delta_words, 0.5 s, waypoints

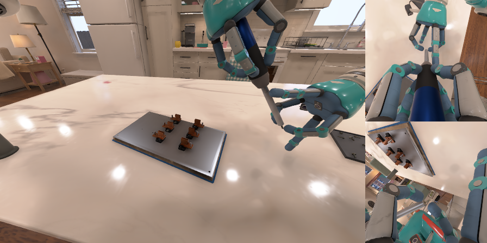R 206 153 209, -81 57 -10, 12 -1 -99, 14, tips 0 -14 111, 92 0 113, 0 13 111, -89 0 115. L 126 39 234, 59 79 -18, 66 -59 -46, 24, tips 0 19 122, 18 0 122, 0 -18 122, -19 0 122. Base. Camera 262, 0 56 83, 100 0 0

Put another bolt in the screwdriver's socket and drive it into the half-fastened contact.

R right 13 up 8 near 1 close 1t500501500i505500495m500500501r495500495 L left 2 up 4 away 1 close 14t500472481i461498466m500539467r540498466 B500500500
